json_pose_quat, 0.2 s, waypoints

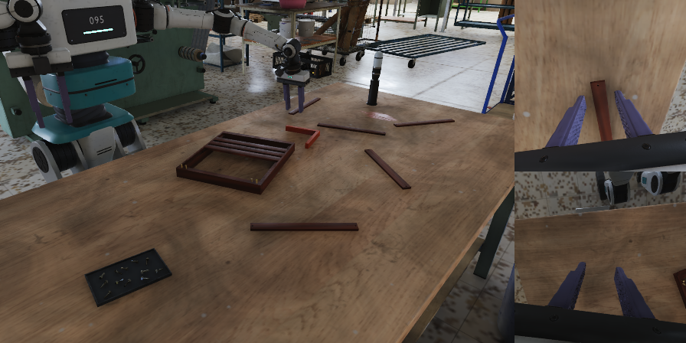R 350 -284 218, 0 0 -100, 34 94 0, 51. L 468 650 22, -2 20 -98, -100 -6 1, 51. Base. Camera 1299 -700 559, -53 70 -47, 79 61 0
{"right": {"position": [0.350, -0.284, 0.218], "rotation": [0.000, -0.174, -0.985, 0.000], "gripper": 0.051}, "left": {"position": [0.468, 0.650, 0.022], "rotation": [0.067, -0.725, 0.681, 0.076], "gripper": 0.051}, "base": [0.000, 0.000, 0.000]}

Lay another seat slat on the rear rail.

{"left": {"position": [0.469, 0.651, 0.015], "rotation": [0.067, -0.723, 0.683, 0.076]}}
